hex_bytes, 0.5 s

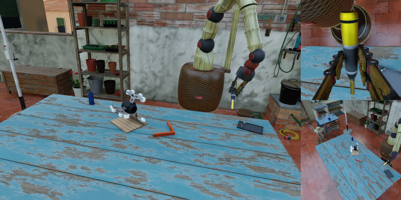R 567 463 1215, -13 91 38, 96 22 -18, 30. Base. Camera 664, 1 41 91, 100 -2 0

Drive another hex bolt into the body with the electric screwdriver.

886D11A4779A72AA18FFB800800800
